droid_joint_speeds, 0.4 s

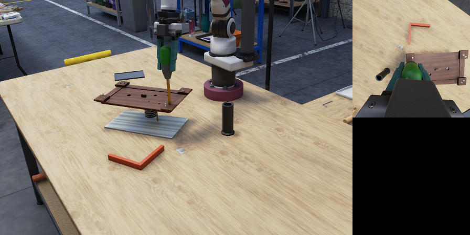R joints -26 14 98 -18 66 -18, 379 185 261, 18 10 -98, 43 -90 -1, 37. Camera 957 1205 667, -45 -77 -45, -84 53 -6

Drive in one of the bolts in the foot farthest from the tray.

[0.00, 0.01, -0.01, 0.00, 0.00, 0.00, 0.66]
